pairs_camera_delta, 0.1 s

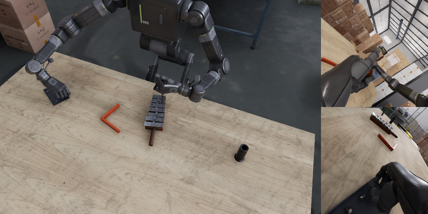R -545 -61 1438, 7 66 75, 91 26 -31, 4, tips 18 33 106, 18 61 108, 7 44 74, -10 40 66, -21 39 59. L -23 -164 1233, -65 -70 30, 73 -46 51, 0, tips 68 -94 79, 22 -32 70, 5 -30 61, -11 -28 58, -29 -50 72. Base. Camera 1083, 1 -64 -77

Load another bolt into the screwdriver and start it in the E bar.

R: position x=-1 y=+2 z=+4 rotation rx=+0.0 ry=+0.2 rz=+0.2 grip=-1 thumb thumb_x=+0 thumb_y=+0 thumb_z=+0 index index_x=+0 index_y=+0 index_z=+0 middle middle_x=+0 middle_y=-1 middle_z=-1 ring ring_x=+0 ring_y=+0 ring_z=-1 little little_x=+0 little_y=+0 little_z=+0 | L: position x=+0 y=+0 z=+0 rotation rx=-0.2 ry=+0.0 rz=+0.0 thumb thumb_x=-3 thumb_y=-1 thumb_z=+1 index index_x=+1 index_y=-3 index_z=-6 middle middle_x=+0 middle_y=-3 middle_z=-3 ring ring_x=+0 ring_y=-2 ring_z=-4 little little_x=+0 little_y=+0 little_z=-1 | base forward=+0 left=+0 turn_left=+0.0
